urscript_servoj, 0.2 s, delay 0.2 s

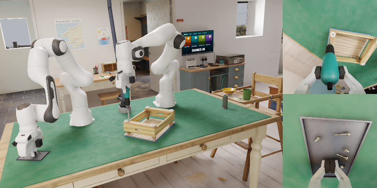R joints -44 28 1 137 -2 16 78, 419 -690 19, -1 1 -100, -88 48 1, 2. L joints -4 34 67 99 -33 70 -64, 462 -133 303, 0 0 -100, -71 71 0, 35. Camera 1746 -580 650, -89 37 -27, 40 91 -6
servoj([-0.7731, 0.4849, 0.0233, 2.3867, -0.0432, 0.2801, 1.3576]) # right
rq_move(250) # right
servoj([-0.0738, 0.5869, 1.1641, 1.7294, -0.5681, 1.2176, -1.1181]) # left
rq_move(145) # left

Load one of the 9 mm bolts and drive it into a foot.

servoj([-0.7732, 0.4347, 0.0249, 2.3978, -0.0369, 0.3205, 1.3526]) # right
rq_move(255) # right
servoj([-0.0777, 0.5832, 1.1620, 1.7478, -0.5761, 1.1990, -1.1116]) # left
rq_move(176) # left
